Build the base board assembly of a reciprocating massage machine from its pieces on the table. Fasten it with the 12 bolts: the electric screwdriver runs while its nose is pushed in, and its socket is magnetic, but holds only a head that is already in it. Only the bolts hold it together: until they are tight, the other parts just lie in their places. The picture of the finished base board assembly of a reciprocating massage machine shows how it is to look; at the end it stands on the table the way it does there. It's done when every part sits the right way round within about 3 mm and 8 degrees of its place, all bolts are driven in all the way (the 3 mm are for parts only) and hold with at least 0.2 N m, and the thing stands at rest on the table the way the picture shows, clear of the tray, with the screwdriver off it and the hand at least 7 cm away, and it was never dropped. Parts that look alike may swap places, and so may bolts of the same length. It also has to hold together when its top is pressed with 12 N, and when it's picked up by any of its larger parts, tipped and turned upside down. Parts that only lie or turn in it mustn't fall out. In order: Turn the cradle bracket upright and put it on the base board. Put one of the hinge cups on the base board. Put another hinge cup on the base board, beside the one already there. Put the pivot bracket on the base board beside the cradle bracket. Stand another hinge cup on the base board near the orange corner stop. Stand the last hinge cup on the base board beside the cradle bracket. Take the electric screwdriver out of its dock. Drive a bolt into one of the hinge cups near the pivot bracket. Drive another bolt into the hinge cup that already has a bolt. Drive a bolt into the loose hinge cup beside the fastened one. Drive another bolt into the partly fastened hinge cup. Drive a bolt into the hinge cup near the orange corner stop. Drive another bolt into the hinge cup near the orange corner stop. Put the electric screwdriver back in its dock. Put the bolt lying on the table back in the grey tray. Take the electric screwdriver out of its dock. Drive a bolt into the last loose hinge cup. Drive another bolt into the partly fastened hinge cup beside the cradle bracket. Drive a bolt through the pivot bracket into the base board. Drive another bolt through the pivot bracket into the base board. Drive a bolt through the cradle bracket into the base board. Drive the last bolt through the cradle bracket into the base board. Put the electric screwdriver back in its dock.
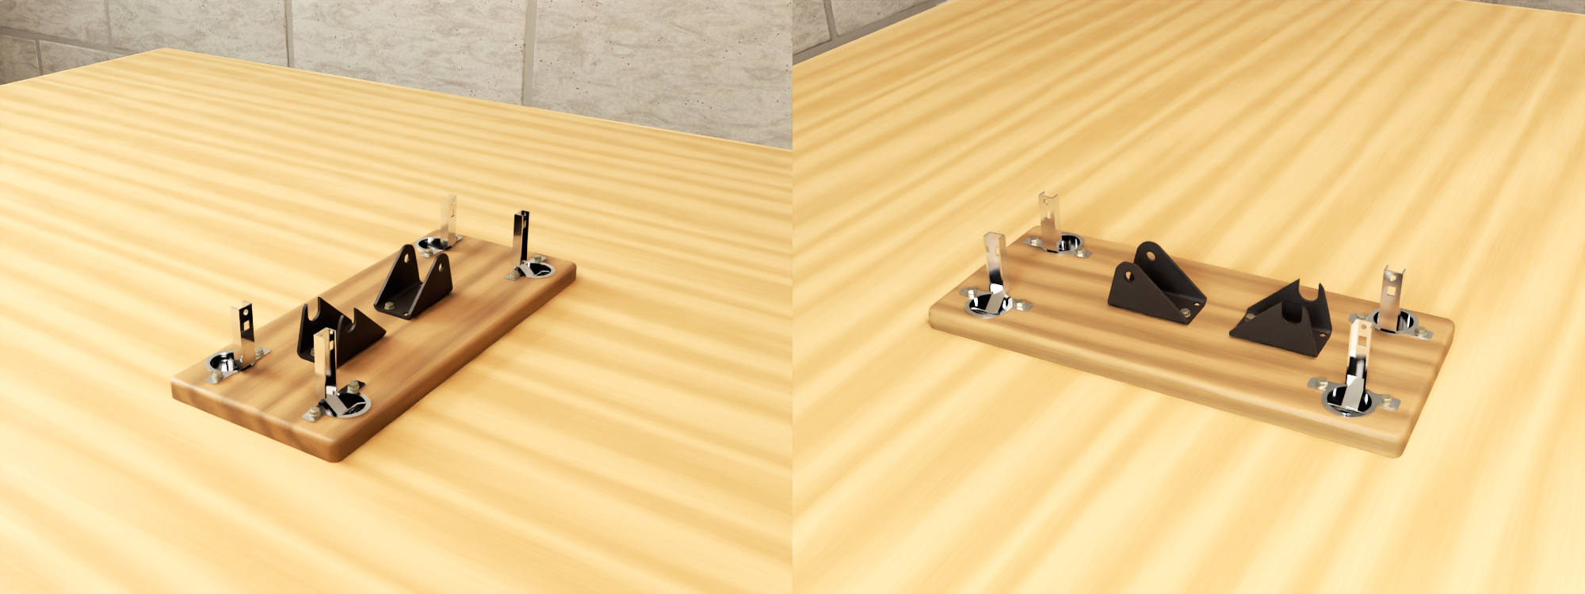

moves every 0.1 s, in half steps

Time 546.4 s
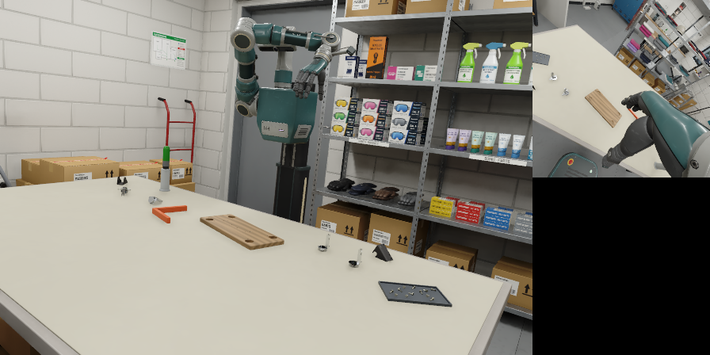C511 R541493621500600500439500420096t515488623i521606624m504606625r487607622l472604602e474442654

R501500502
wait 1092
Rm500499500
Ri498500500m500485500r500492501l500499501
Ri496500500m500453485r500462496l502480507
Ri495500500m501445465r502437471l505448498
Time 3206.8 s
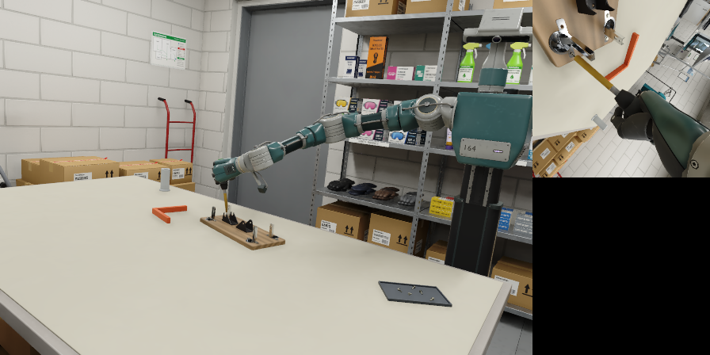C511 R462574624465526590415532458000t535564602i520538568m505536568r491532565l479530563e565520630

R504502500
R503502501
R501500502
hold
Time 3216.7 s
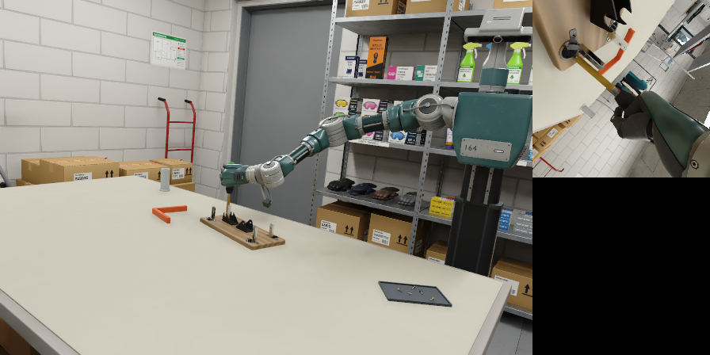C511 R469573620462508592410518461000t535564602i520538568m505536568r491532565l479530563e566523630

R506506498i501508489
hold
R504508500
R504508500
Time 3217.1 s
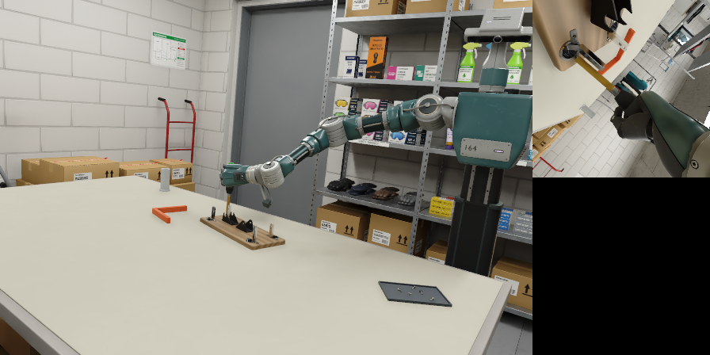C511 R469573620462507592410518461000t535564602i520538568m505536568r491532565l479530563e566523630

hold
hold
Rm501507490
R506508498
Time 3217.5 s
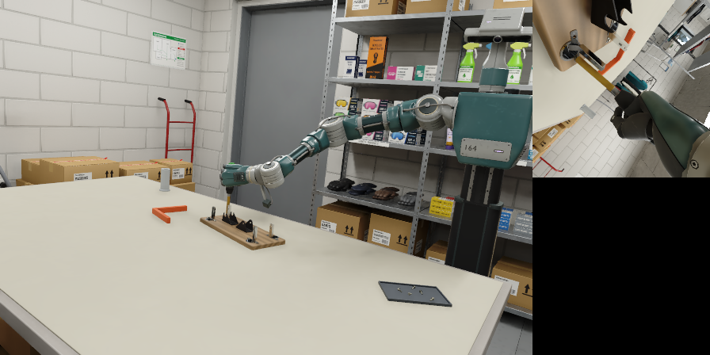C511 R469573620462508592410518461000t535564602i520538568m506536568r491532565l479530563e566523630

hold
R504508500
Ri500508488m500507490
hold
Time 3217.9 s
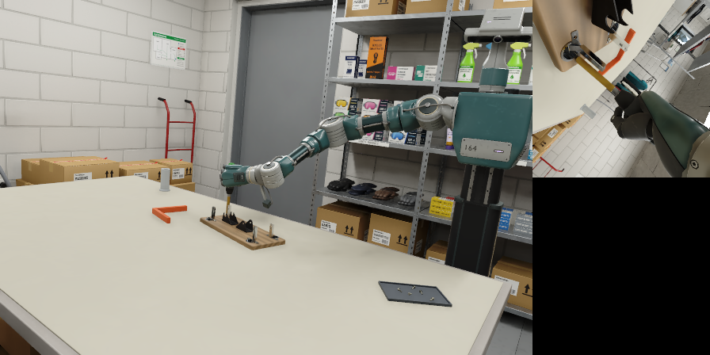C511 R469574620462508592410518461000t535564602i520538568m506536568r491532565l479530563e566523630

R504508498
hold
Rm500507490
Rr499509487
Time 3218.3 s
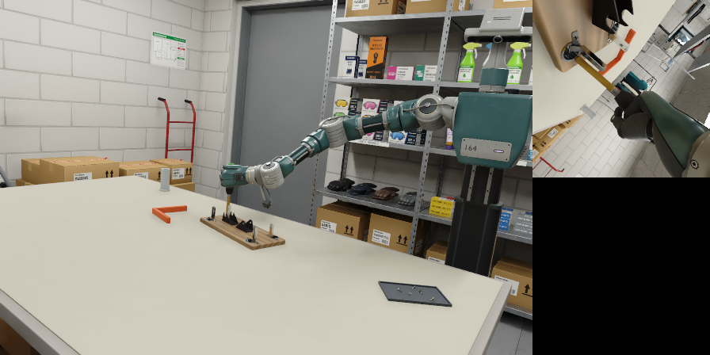C511 R469574620462508592410518461000t535564602i520538568m506536568r491532565l479530563e566524630

hold
Ri501508489
hold
R506506499m500506489
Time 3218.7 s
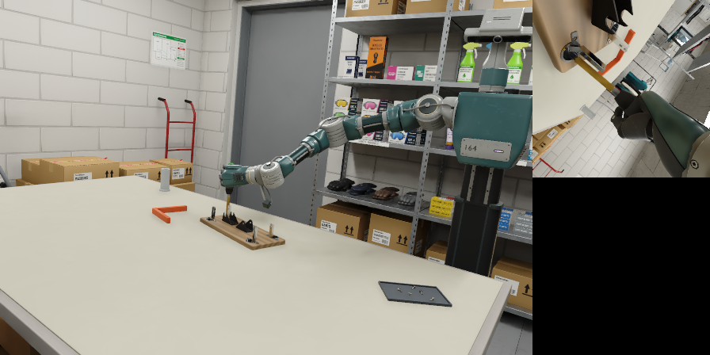C511 R469574620461508592410517461000t535564602i520538569m505537569r491532564l479530562e566523630

Ri502508488
hold
hold
Rr499509488
Ri501507487m500506488
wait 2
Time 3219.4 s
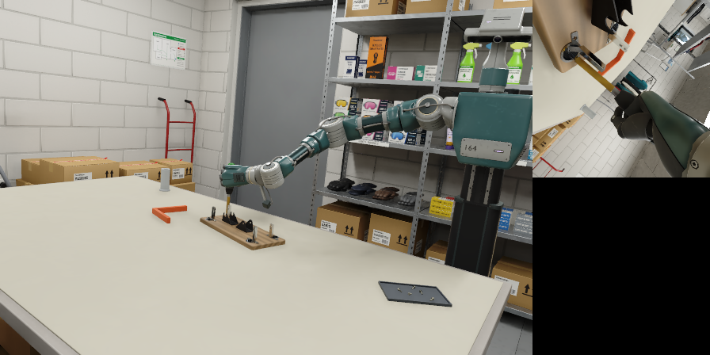C511 R469574620462508592410517461000t535564602i520538568m505537568r491532564l479530562e566524630

hold
hold
Rm500506488
hold
Rl500510488
Ri502507487
hold
hold
hold
hold
Rm501506488
Rl499509488
hold
hold
Ri501507487
hold
Rr499509489
hold
hold
hold
hold
hold
Rm500506488
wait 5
Rl500510488
Rr500508488
hold
Ri501507486r500508487
hold
hold
Rr499509488
hold
hold
Rl499509488
hold
hold
hold
hold
Ri501507487
hold
Rm500505487
hold
hold
hold
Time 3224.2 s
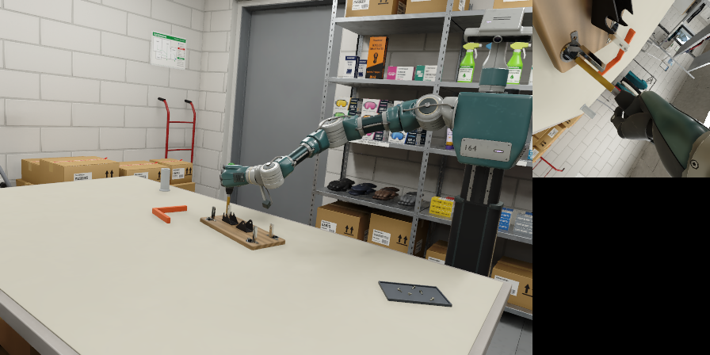C511 R469574620462508592409517461000t535564602i520538568m505537568r491532564l479530562e566524630

Rm500506488
Rr499509489
hold
hold
Ri502507487
hold
hold
hold
Rl500510489
hold
hold
hold
hold
Ri501507487l499509488
hold
Rm501506489
Rr498509489
hold
hold
hold
Rr499509489
hold
hold
hold
hold
hold
hold
Rm500506489r500509489
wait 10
Rr499509490
hold
hold
Rl500509487
hold
Rr499508488
hold
hold
hold
Rl499510488
Rr499508487
hold
hold
hold
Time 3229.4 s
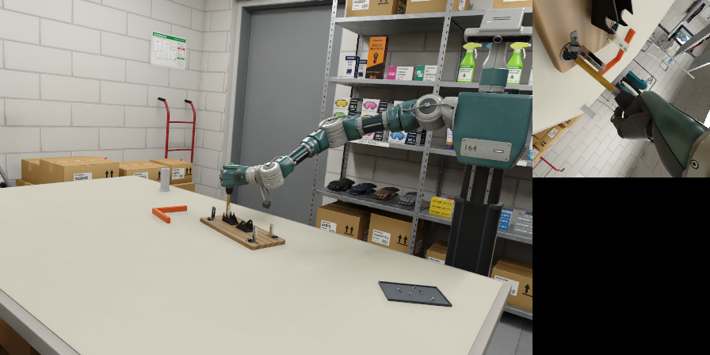C511 R469574620462508592409517461000t535564602i520538568m505537568r491532565l479530562e566524630

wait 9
Rm500506488l500510489
hold
hold
hold
Rl499509488
hold
Ri501508487
hold
Rr500509489
hold
hold
hold
hold
hold
Rr499509489
hold
hold
hold
hold
Rm501506488
hold
hold
hold
hold
hold
hold
hold
Ri502507487
hold
hold
hold
Rl500509488
hold
Rr498509489
Rm500506489
hold
Rr499509489
hold
hold
hold
Ri501508487
hold
hold
hold
hold
Rm500506488
Rl499509488
hold
hold
Rr500509489
hold
hold
hold
hold
hold
Rl500509488
hold
Rr499509490
hold
hold
hold
hold
Rr499509489
hold
hold
hold
R506504499
R506502499502500499500m501506488
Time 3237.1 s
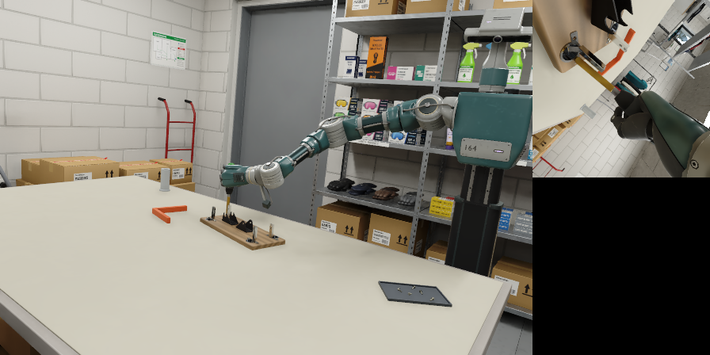C511 R469574620462508592409517461000t535564602i520538568m505537568r491532564l479530562e566524630

R510498502499500503500
R516496502497498508500
R528498504497498519500
R536500504496500528500
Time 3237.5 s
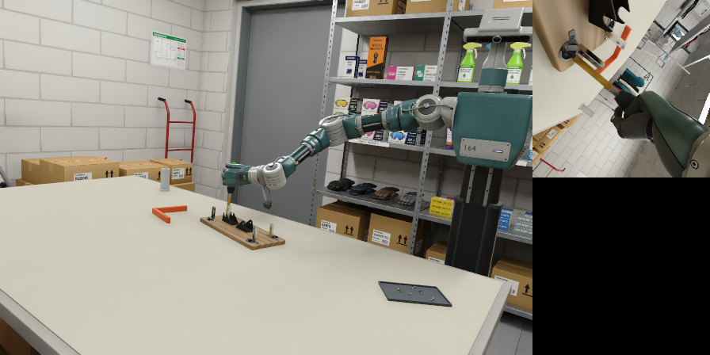C511 R471573621461507592409509460000t535564602i520538568m506537568r491532564l479530562e567522632

R543502508494500533500
R543504510493500534500
R541504509492500532500
R536498504494500527500
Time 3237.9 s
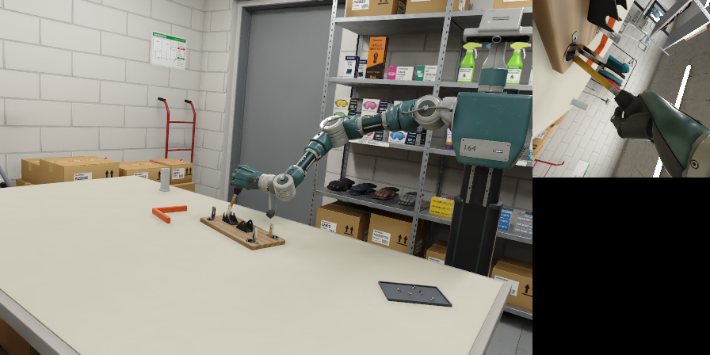C511 R479574623460502592409484461000t535564602i520538568m506537568r491532564l479530562e568523634

R525482502498498516500
R512462502501498506500
R503446503501496502500m500506488
R502440499502494499500
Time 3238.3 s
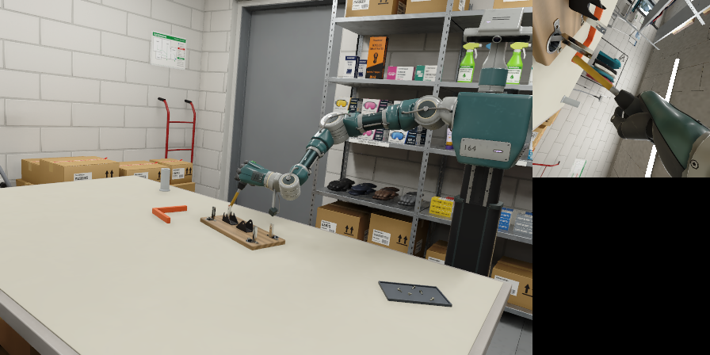C511 R482567623458500591412478459000t535564602i520538568m506537568r491532564l479530562e568518637

R508444488503492497500
R518454475503492497500
R533472455505490496500r498509489
R547488441505488496500
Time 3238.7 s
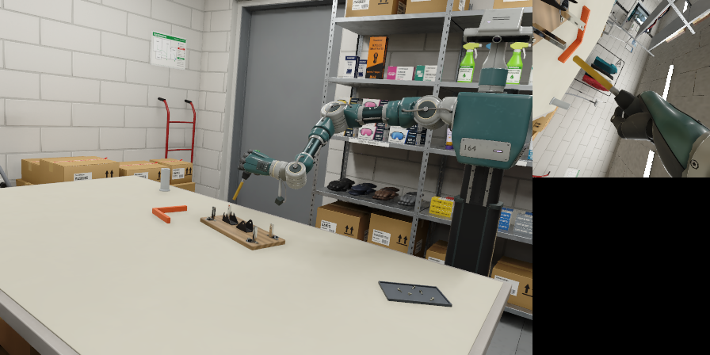C511 R485558617451498587414481452000t535564602i520538568m506537568r491532564l479530562e568510639

R552498432505488496500
R553500430505488496500
R555500429506488498500
R555498431506488498500
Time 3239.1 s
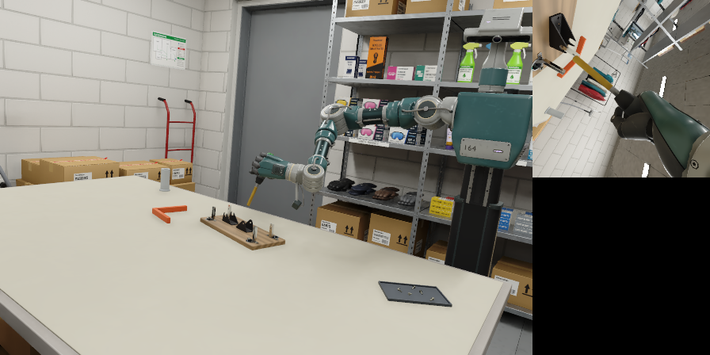C511 R496558602443496582419486443000t535564602i520538568m506537568r490532564l479530562e568513638

R555500431505488496500r499509488
R555500429505486496500
R555502429505486496500e497532482
R555502429505488496500
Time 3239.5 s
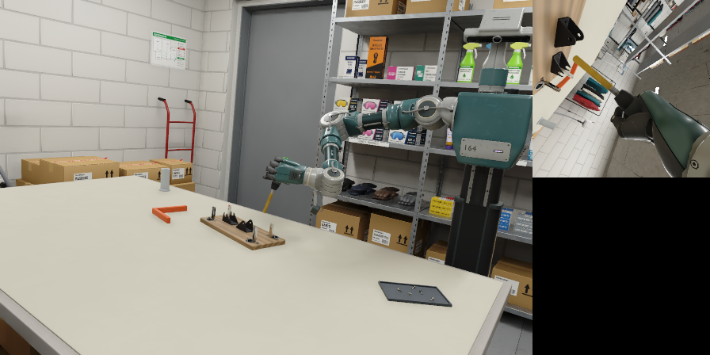C511 R508559586435494576425491435000t535564602i520538568m506537568r491532564l479530562e568520635

R554502427505488496500r499509489
R555502429504486494500
R555502431504486494500m500506489
R555500431505486496500l499509489
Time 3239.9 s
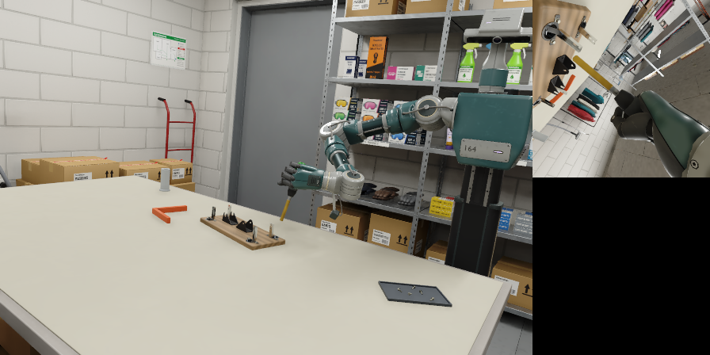C511 R519559570428494569431496427000t535564602i520538568m506537568r491532564l479530562e568529630

R555500429505486496500
R555500429505488496500
R556502428502488495500e503540455
R556502428502486495500
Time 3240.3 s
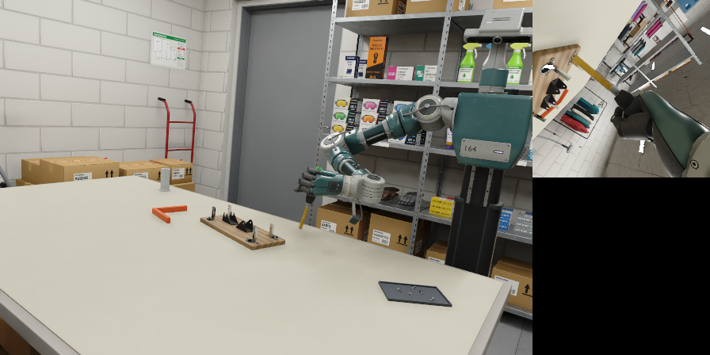C511 R529560556422494562438501422000t535564602i520538568m505537568r491532564l479530562e569540621

R556502428502486495500
R556502428502486495500
R556502428504486494500
R556504426505486496500e532560454
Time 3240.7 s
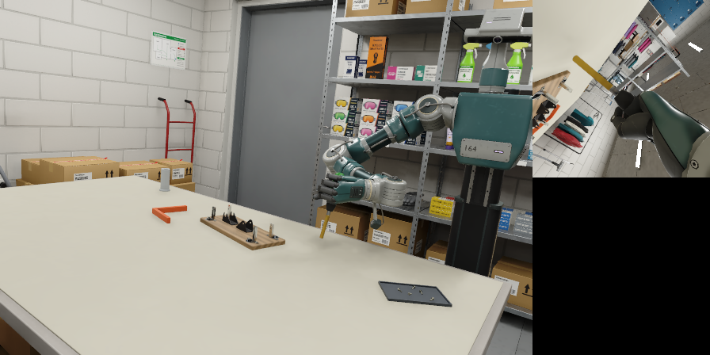C511 R541561540416496553446505416000t535564602i520538568m505537568r491532564l479530562e571549609

R556504426502486495500e544564455
R555504431502486495500r500509489
R555502431502486495500l500509488e533540449
R555504429502486495500e540544451
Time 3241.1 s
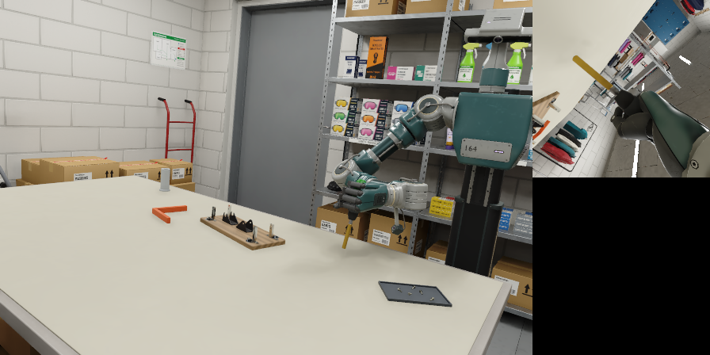C511 R552562523410498544455509411000t535564602i520538568m505537568r491532564l479530562e580561598

R556502428502486495500
R556502428502486495500r499509489
R556502428502484495500
R558504427501484493500m500506488
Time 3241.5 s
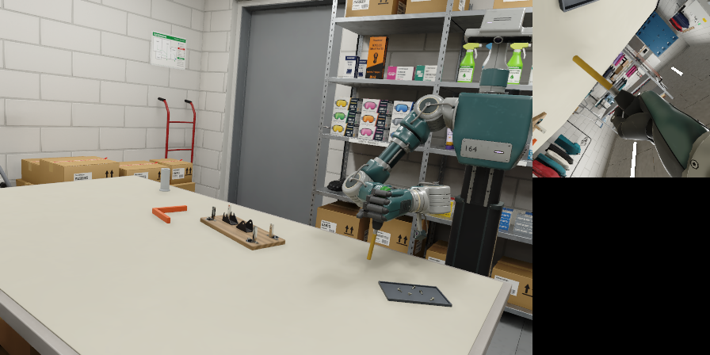C511 R565563505406501534467513407000t535564602i520538568m505537568r491532564l479530562e587567585

R558504427499486494500
R557506430500486496500e525506442
R554508433502486495500
R546512439501486493500
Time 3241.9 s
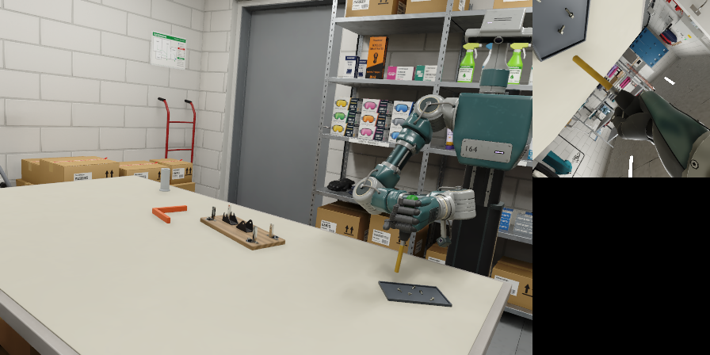C511 R576565491403503525476515404000t535564602i520538568m505537568r491532564l479530562e594569572

R532522454501486493500
R519530472499488494500r498509490
R506528489500490496500
R501520497l499509489
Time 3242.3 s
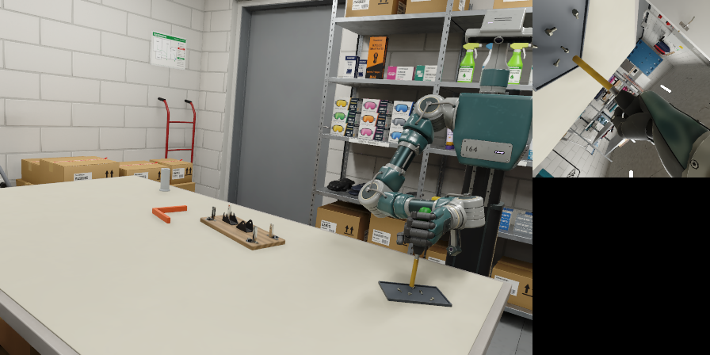C511 R582570482402507516485516403000t535564602i520538568m505537568r491532564l479530562e597570570

R500510500499496498500
R502502499499498498500
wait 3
Rr499509489
hold
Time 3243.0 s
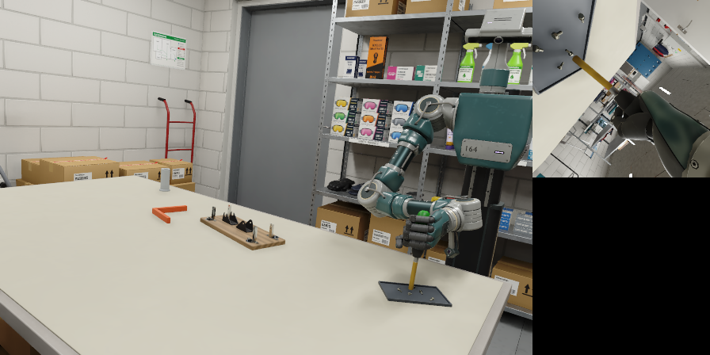C511 R581572481401508514487517402000t535564602i520538568m505537568r491532564l479531562e597570570

hold
hold
hold
hold
hold
Rr500509489
hold
hold
hold
hold
hold
hold
Rr499509489
hold
hold
hold
hold
hold
Rr498509489
Ri501507487
hold
hold
hold
hold
hold
hold
hold
Rr499509490l500510488
hold
hold
hold
hold
Rr500509489
hold
hold
hold
Rm501506488
Rr499509489l499509489
hold
hold
hold
hold
hold
hold
hold
Rr498509489
Rm500506488
hold
hold
hold
hold
Rr499509489l499509488
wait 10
Rm500506489
Rr500509489l500509488
Ri502507487
hold
hold
hold
hold
Rr499509489
Ri501508487
Rm500506488l499509489
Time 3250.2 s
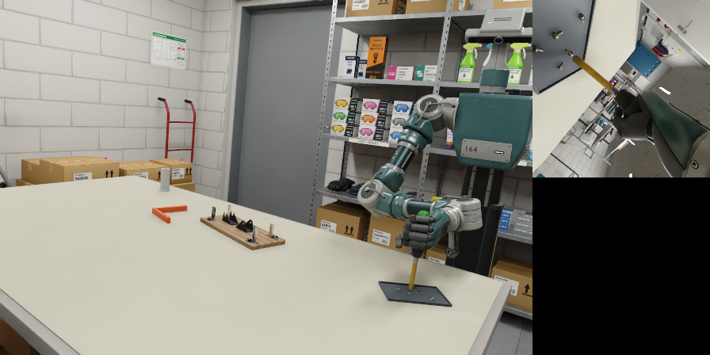C511 R581572481401508514487517402000t535564602i520538568m505537568r491532564l479530562e597570570

hold
Rr498509489
hold
hold
hold
Ri501508488
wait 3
Rr499509489
hold
Ri500508488
Rl500509488
Rr500509489
Ri501508488
hold
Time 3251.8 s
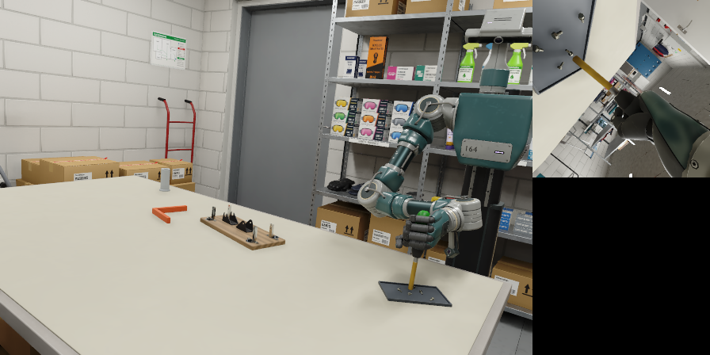C511 R581572481401508514487517402000t535564602i520538568m505537568r491532564l479531562e597570570

hold
hold
hold
hold
Rr499509489
Rl499509488
hold
Ri501508489
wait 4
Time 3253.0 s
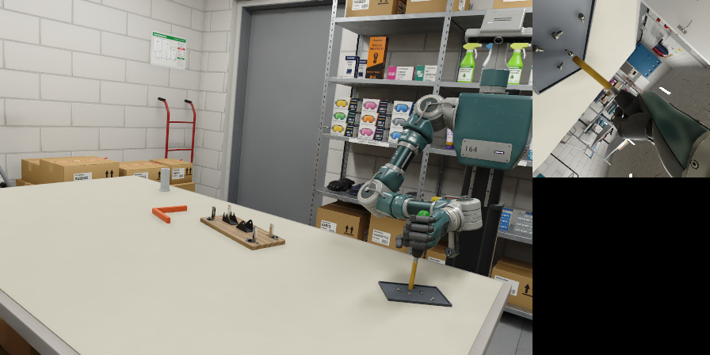C511 R581572481401508514487517402000t535564602i520538569m506537568r490532564l479531562e597570570

hold
hold
hold
Rm501506488r498509489
hold
hold
Ri502508488
hold
Rr499509489
hold
hold
hold
hold
Ri501508487l500509488
hold
hold
Rm500505488
Ri501508488r500509489
hold
Rl499509488
hold
hold
Rr499509489
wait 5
R503500501
